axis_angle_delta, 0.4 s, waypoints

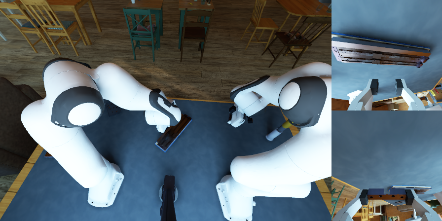R 464 -375 117, 3 37 -93, -94 32 9, 61. L 387 24 124, -1 -30 -95, 93 -36 11, 29. Camera -87 7 904, 58 5 -81, 9 -100 0

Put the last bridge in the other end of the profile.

right position: 2.2 7.2 4.4; rotation: 0.65 -0.39 0.66 29.5; gripper: 5.1
left position: 2.8 1.5 3.7; rotation: -0.80 0.28 0.53 24.1
